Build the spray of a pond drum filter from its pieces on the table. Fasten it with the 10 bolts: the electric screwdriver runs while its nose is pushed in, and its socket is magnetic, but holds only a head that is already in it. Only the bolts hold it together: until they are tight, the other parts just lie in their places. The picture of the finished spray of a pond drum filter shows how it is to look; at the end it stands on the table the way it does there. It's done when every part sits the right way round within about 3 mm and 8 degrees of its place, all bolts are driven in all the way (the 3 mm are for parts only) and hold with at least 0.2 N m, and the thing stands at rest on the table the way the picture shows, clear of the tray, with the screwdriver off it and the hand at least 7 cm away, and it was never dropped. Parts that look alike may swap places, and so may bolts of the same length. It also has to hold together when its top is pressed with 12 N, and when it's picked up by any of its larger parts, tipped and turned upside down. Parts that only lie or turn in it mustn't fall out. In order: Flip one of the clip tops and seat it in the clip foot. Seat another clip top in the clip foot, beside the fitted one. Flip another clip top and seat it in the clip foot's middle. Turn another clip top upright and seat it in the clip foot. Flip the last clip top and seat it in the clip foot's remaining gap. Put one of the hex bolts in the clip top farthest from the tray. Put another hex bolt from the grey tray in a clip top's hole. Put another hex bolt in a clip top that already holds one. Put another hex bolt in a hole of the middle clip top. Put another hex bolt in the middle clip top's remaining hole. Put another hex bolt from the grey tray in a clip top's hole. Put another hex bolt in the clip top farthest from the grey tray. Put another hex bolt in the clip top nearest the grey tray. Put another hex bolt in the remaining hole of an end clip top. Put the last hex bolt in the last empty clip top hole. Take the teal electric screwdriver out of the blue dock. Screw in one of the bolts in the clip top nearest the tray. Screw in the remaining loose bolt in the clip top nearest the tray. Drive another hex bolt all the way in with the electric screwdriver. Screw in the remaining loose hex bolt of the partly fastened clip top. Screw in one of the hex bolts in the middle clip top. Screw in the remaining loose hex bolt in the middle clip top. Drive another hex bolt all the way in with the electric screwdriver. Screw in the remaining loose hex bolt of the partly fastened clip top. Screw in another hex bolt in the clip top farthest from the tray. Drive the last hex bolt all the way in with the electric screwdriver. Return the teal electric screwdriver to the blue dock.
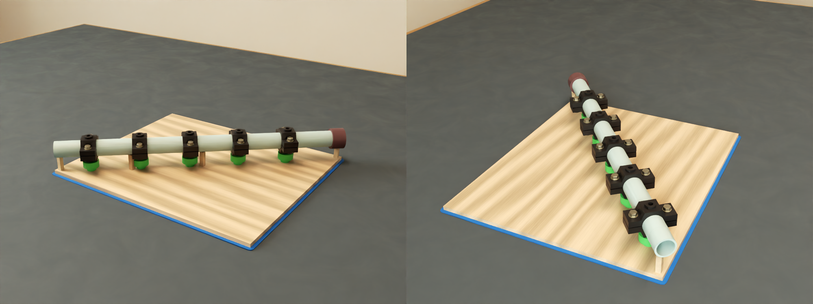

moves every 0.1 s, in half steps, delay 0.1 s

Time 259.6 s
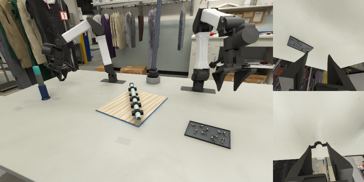C524 R366581496462592510478501402048 L591569389500593462600499498062

R569526468491482443500
R570526471493484442500
R567520473493486442500
R559512475492490446500
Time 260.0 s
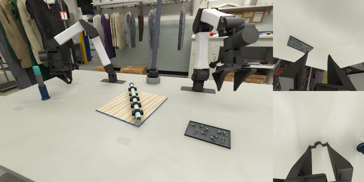C524 R381586491501600502490502401048 L591569389500593462600499498062

R552508478491494453500
R544506481492496460500
R537508485495496465500
R527516487496496473500
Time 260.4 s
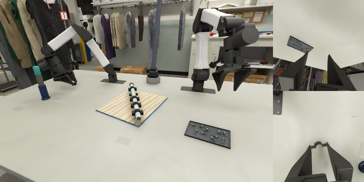C524 R391587487531595498494500400048 L591569389500593462600499498062

R521520492498498481500
R509520496
R502516499499500498500
R500514500
